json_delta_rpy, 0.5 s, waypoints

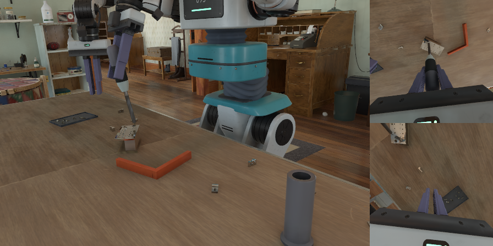R 471 -179 123, 0 0 -100, 77 -64 0, 13. L 489 43 202, 37 9 -93, 0 100 10, 34. Base. Camera 829 835 323, -55 -78 -30, -81 59 -5

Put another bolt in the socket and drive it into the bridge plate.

{"right": {"position": {"x": -0.1, "y": 0.0, "z": 0.2}}, "left": {"position": {"x": 0.1, "y": 1.0, "z": -3.9}, "grip": 0.00}, "base": {"forward": -0.1, "left": 0.0, "turn_left": 0.0}}
